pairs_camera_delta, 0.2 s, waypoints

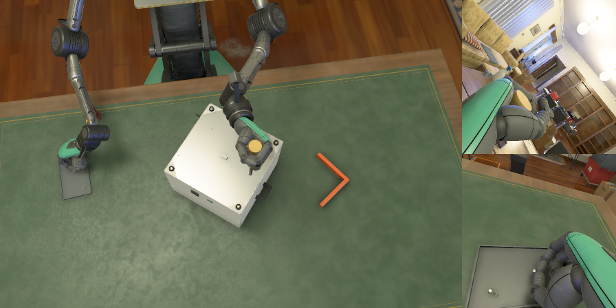R -517 51 1354, -6 62 78, -98 -20 8, 0, tips 18 40 105, 19 53 107, 6 44 66, -10 42 59, -22 41 53. L 27 37 889, -38 82 -43, -93 -32 21, 0, tips 36 -63 103, 20 -36 70, 5 -34 69, -10 -33 62, -22 -32 59. Base. Camera 1296, 0 -36 -93

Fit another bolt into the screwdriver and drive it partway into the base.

R: position x=+0 y=-4 z=-8 rotation rx=+0.0 ry=+0.0 rz=-0.1 grip=+1 thumb thumb_x=+0 thumb_y=+2 thumb_z=+0 index index_x=+0 index_y=-1 index_z=-1 middle middle_x=+0 middle_y=+0 middle_z=-1 ring ring_x=+0 ring_y=+0 ring_z=+0 little little_x=+1 little_y=-1 little_z=+0 | L: position x=-5 y=-42 z=-1 rotation rx=+0.3 ry=+0.2 rz=-0.1 thumb thumb_x=-1 thumb_y=-2 thumb_z=-1 index index_x=+1 index_y=-8 index_z=-14 middle middle_x=+0 middle_y=-10 middle_z=-9 ring ring_x=+0 ring_y=-9 ring_z=-8 little little_x=+1 little_y=-8 little_z=-10 | base forward=+0 left=+0 turn_left=+0.0
